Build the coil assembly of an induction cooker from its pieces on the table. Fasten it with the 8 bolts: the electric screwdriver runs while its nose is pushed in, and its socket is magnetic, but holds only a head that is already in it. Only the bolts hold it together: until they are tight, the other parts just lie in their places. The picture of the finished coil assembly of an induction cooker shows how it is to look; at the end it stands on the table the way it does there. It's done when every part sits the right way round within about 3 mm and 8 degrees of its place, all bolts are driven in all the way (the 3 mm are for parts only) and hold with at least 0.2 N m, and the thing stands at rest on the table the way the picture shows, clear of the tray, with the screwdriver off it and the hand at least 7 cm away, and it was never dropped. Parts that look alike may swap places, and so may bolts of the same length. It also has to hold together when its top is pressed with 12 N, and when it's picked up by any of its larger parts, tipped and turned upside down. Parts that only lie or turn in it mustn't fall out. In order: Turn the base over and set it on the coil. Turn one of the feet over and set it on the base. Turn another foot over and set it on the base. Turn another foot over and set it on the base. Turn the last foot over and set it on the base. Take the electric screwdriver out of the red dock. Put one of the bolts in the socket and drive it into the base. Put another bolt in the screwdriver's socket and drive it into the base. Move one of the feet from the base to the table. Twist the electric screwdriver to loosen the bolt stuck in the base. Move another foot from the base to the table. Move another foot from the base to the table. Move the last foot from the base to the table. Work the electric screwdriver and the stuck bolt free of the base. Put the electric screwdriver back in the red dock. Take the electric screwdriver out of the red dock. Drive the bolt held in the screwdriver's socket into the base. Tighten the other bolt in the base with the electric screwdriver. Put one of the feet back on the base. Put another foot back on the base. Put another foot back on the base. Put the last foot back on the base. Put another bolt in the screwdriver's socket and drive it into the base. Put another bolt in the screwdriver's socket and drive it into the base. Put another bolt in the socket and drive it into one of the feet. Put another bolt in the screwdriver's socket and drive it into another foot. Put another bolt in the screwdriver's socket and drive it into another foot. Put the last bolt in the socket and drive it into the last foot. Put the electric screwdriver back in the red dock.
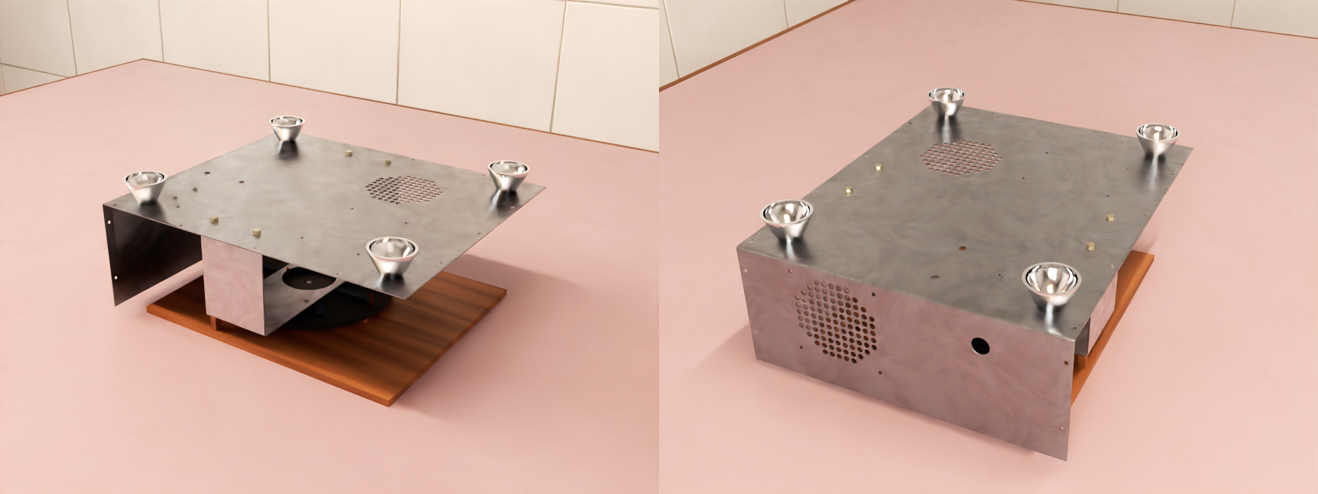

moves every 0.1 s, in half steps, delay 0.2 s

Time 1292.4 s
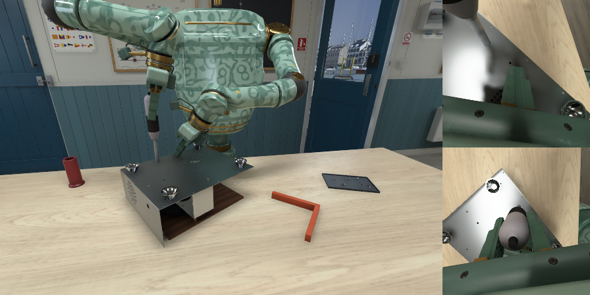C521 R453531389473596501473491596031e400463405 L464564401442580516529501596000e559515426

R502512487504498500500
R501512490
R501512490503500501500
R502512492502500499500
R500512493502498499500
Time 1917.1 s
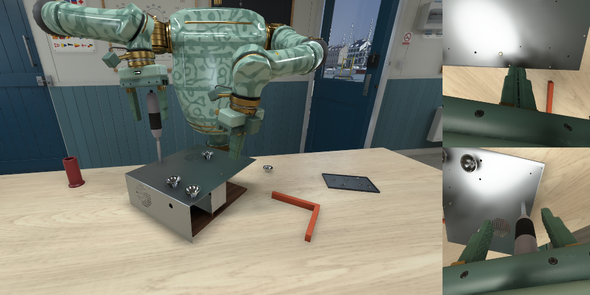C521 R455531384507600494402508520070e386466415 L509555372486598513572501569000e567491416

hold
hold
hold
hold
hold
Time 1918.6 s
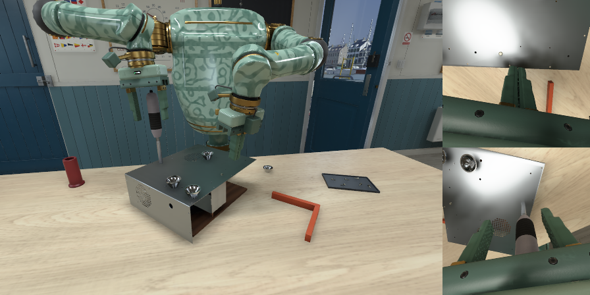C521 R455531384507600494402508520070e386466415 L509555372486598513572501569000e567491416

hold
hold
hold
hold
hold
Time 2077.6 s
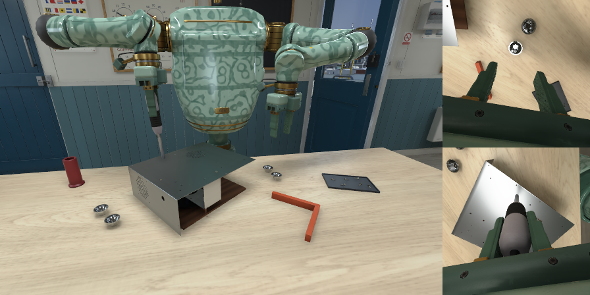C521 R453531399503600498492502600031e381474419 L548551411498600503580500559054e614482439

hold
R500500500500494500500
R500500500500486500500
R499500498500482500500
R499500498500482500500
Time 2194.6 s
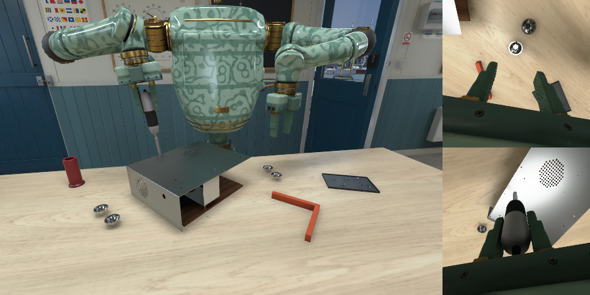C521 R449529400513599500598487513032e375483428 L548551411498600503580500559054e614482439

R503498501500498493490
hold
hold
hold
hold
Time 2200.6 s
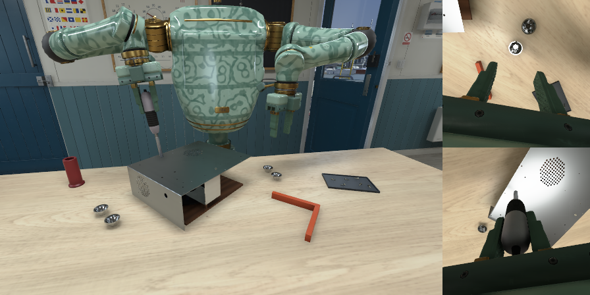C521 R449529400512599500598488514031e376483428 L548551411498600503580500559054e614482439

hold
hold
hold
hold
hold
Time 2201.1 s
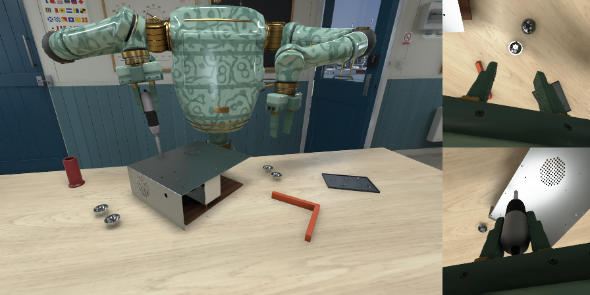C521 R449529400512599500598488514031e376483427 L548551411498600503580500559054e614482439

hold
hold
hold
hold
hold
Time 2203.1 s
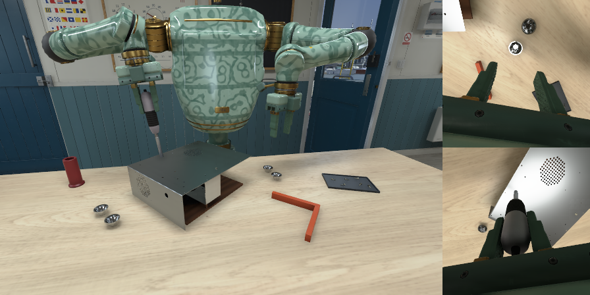C521 R449529400512599500598488514031e376483428 L548551411498600503580500559054e614482439

hold
hold
hold
hold
hold
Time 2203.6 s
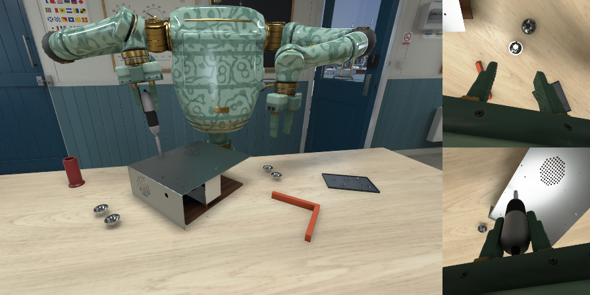C521 R449529400512599500598488514031e376483427 L548551411498600503580500559054e614482439

hold
hold
hold
hold
hold
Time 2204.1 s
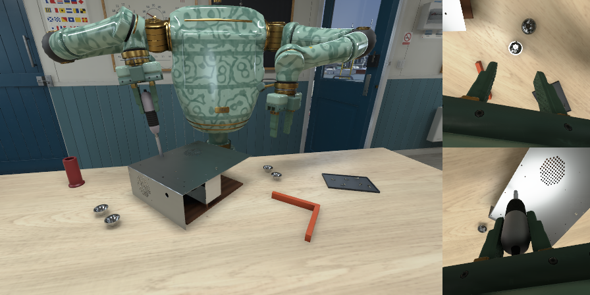C521 R449529400513599501598487514031e376483428 L548551411498600503580500559054e614482439

hold
hold
hold
hold
hold
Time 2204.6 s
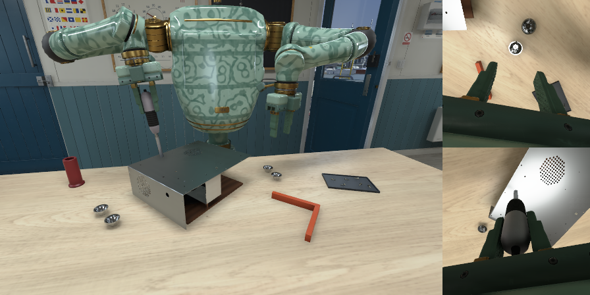C521 R449529400512599501598488514031e376483428 L548551411498600503580500559054e614482439

hold
hold
hold
hold
hold
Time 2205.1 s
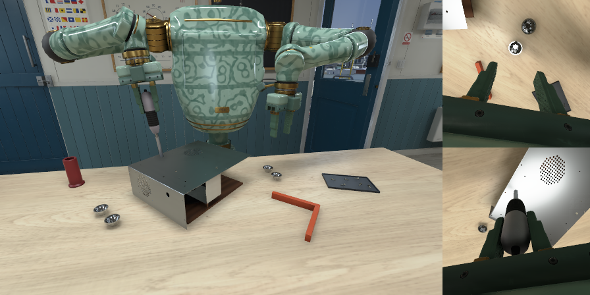C521 R449529400512599501598488514031e376483428 L548551411498600503580500559054e614482439

hold
hold
hold
hold
hold
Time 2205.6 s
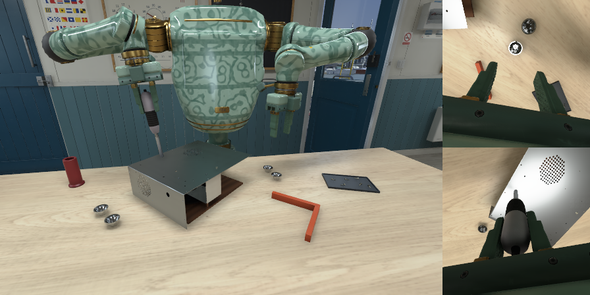C521 R449529400512599501598488514031e376483428 L548551411498600503580500559054e614482439

hold
hold
hold
hold
hold
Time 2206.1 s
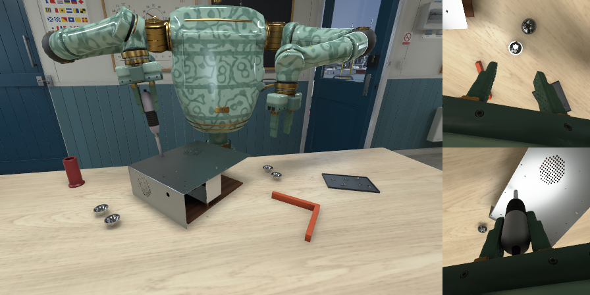C521 R449529400512599501598488514031e376483428 L548551411498600503580500559054e614482439

hold
hold
hold
hold
hold
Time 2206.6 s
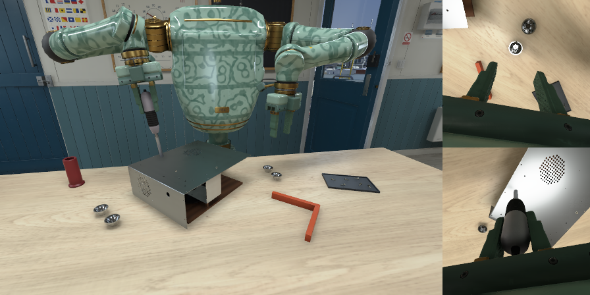C521 R449529400512599501598488514031e376483428 L548551411498600503581500559054e614482439

hold
hold
hold
hold
hold
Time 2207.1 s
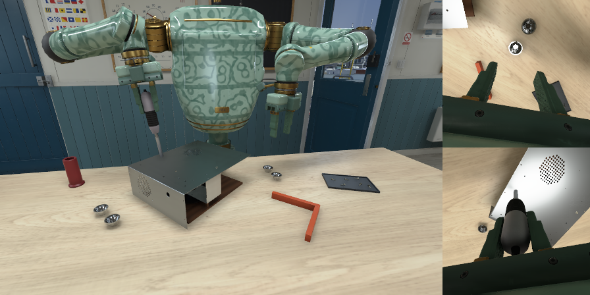C521 R449529400512599501598488514030e376483428 L548551411498600503580500559054e614482439

hold
hold
hold
hold
hold
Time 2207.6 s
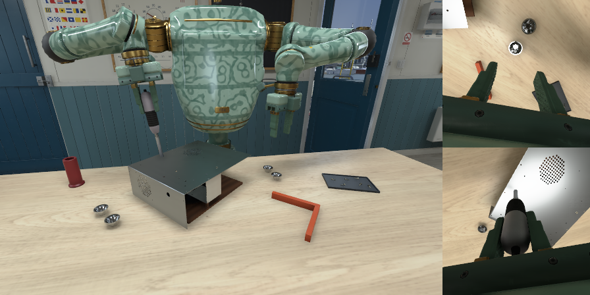C521 R449529400512599501598488514031e376483428 L548551411498600503580500559054e614482439

hold
hold
hold
hold
R503498501
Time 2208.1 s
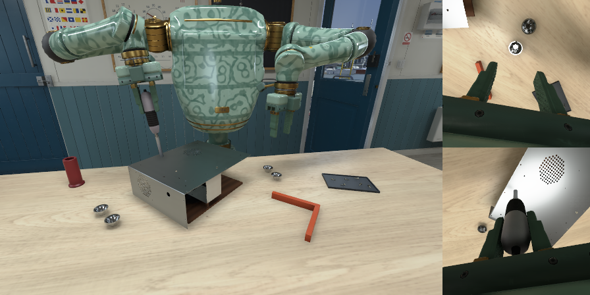C521 R449529400513599501598487514031e376483428 L548551411498600503580500559054e614482439

hold
hold
hold
hold
hold
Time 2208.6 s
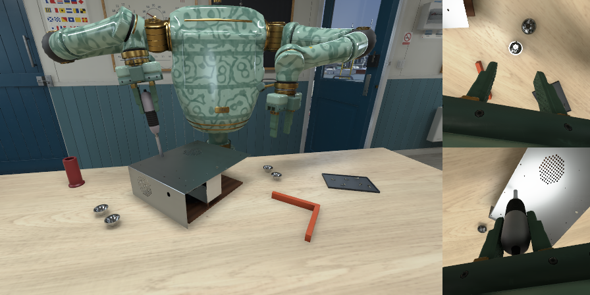C521 R449529400513599501598487514031e376483428 L548551411498600503580500559054e614482439

hold
hold
hold
hold
R503502501
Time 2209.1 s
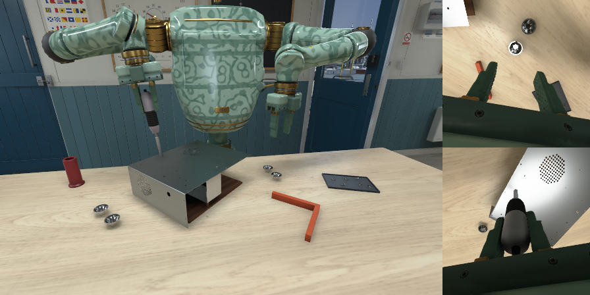C521 R449529400512599501598488514031e376483427 L548551411498600503580500559054e614482439

R503500501
hold
hold
hold
hold
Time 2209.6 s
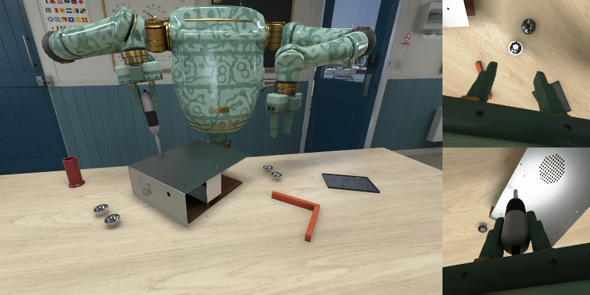C521 R449529400513599501598488514030e376483428 L548551411498600503581500559054e614482439

hold
hold
hold
hold
hold
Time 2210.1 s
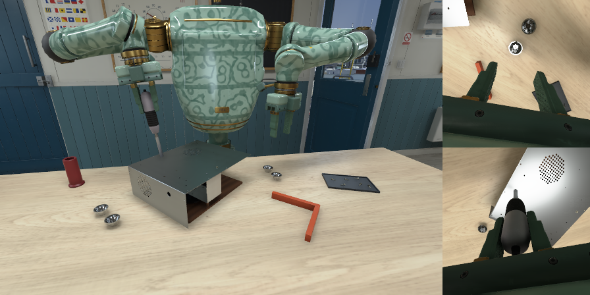C521 R449529400512599501598488514031e376483428 L548551411498600503580500559054e614482439

R501502502
hold
R503502501500500496500
R504502502501500497500
R501502502
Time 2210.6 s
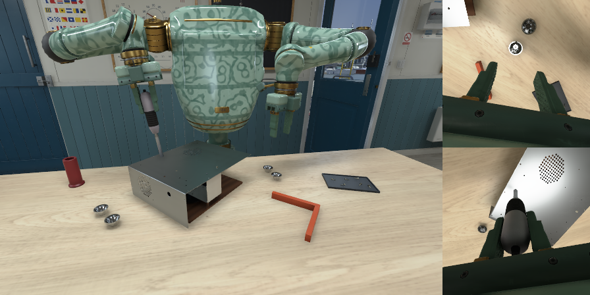C521 R449529400512599500598488514030e376483428 L548551411498600503580500559054e614482439

hold
hold
hold
hold
R501502502500500496500
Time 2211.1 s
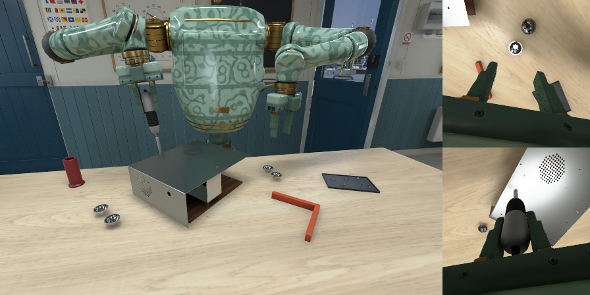C521 R449529400512599501598488514031e376483428 L548551411498600503580500559054e614482439

hold
hold
hold
hold
hold
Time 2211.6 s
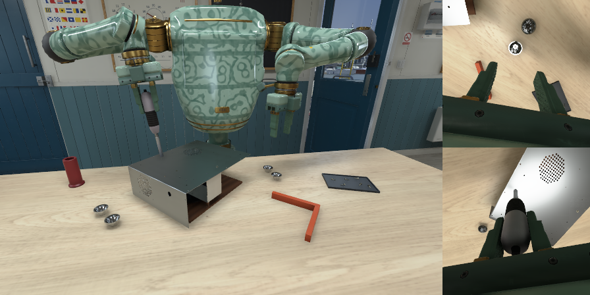C521 R449529400512599500598488514031e376483428 L548551411498600503580500559054e614482439

R503500501
R502500499501500497500
hold
R500500500500500500500
hold
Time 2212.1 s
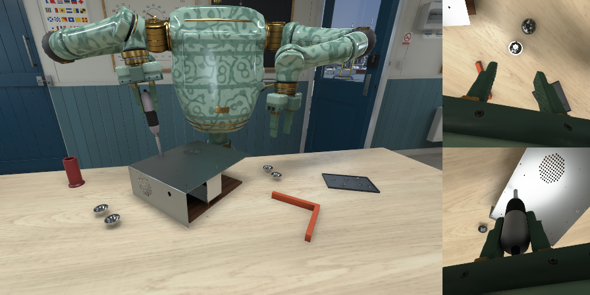C521 R449529400512599501598488514031e376483427 L548551411498600503580500559054e614482439

R500500500
R500500500500500500500
hold
hold
hold
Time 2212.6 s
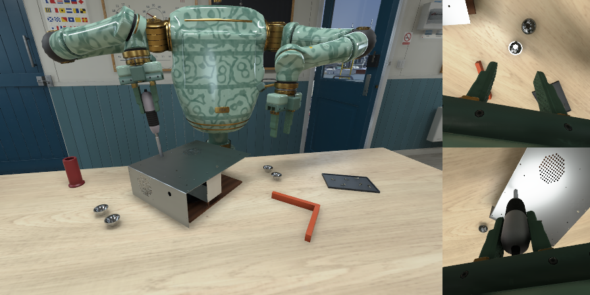C521 R449529400511599501598489514031e376483427 L548551411498600503580500559054e614482439

hold
hold
hold
hold
hold
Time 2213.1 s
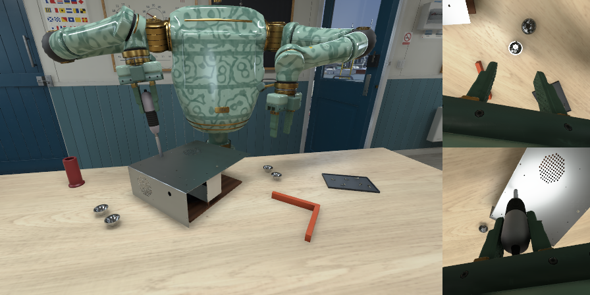C521 R449529400511599501598489514031e376483427 L548551411498600503580500559054e614482439

hold
hold
hold
R501500502
R498500501498500501500
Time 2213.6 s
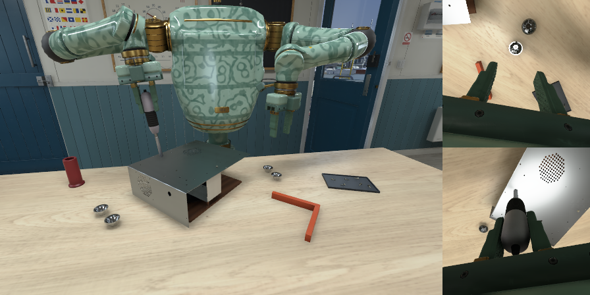C521 R449529400511599501598489514031e376483427 L548551411498600503581500559054e614482439

R498502501
hold
R497502499
hold
R497502499498500501500
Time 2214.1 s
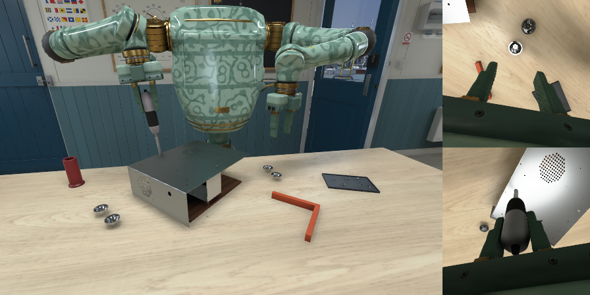C521 R449529400511599501598489514031e376483427 L549551411498600503580500559054e614482439

hold
R500502500
hold
hold
hold
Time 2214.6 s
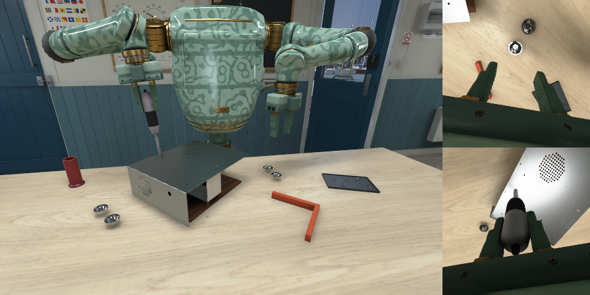C521 R449529400510599500598490514031e376482427 L548551411498600503580500559054e614482439

hold
hold
R500504500500500500525
hold
hold
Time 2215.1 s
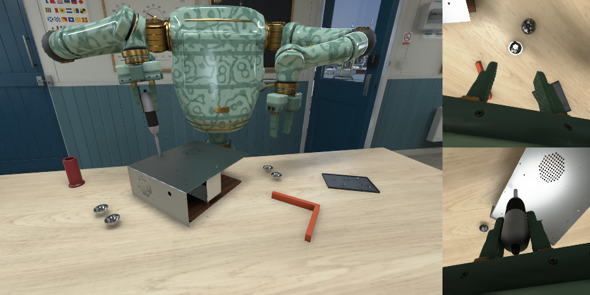C521 R449529400511599501598489514046e376483427 L548551411498600503581500559054e614482439

hold
hold
hold
hold
hold
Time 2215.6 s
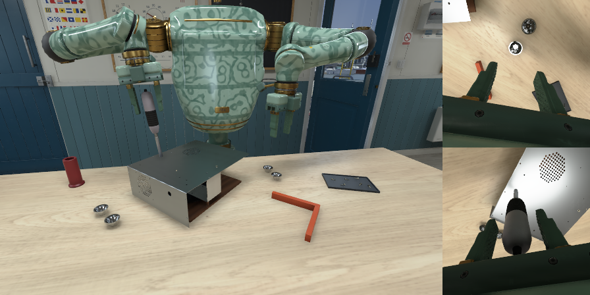C521 R449529400510599500598490514056e376483427 L548551411498600503580500559054e614482439

hold
hold
hold
hold
hold
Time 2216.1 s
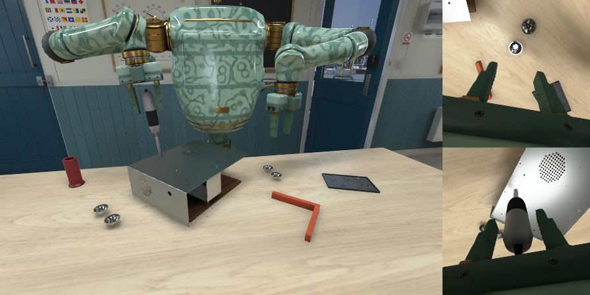C521 R449529400510599500598490514056e376483427 L548551411498600503580500559054e614482439

hold
hold
hold
hold
hold
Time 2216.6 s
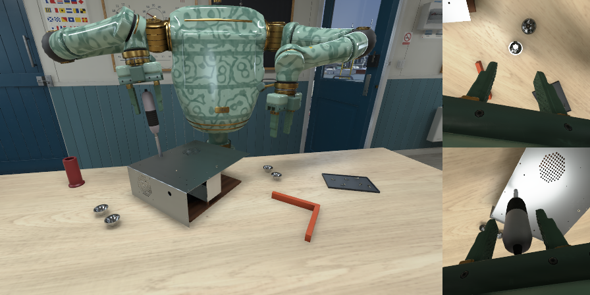C521 R449529400510599500598490514056e376483427 L548551411498600503580500559054e614482439

hold
hold
hold
hold
hold
